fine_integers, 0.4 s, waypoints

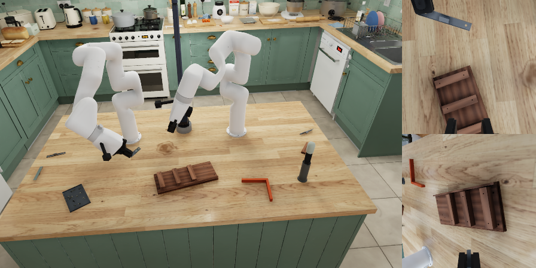R 475 -252 231, 0 70 -71, 0 -71 -70, 3. L 410 -40 315, -1 -40 -92, -99 10 -4, 22. Camera 1444 44 1028, -80 4 -60, 7 100 -3
47533,-25183,23063,-23657,43,50,313,40995,-3970,31541,18926,-21053,4317,2223

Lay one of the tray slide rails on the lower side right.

47584,-25048,23000,-23674,37,24,0,41937,-7996,29613,21956,-14987,4163,2223
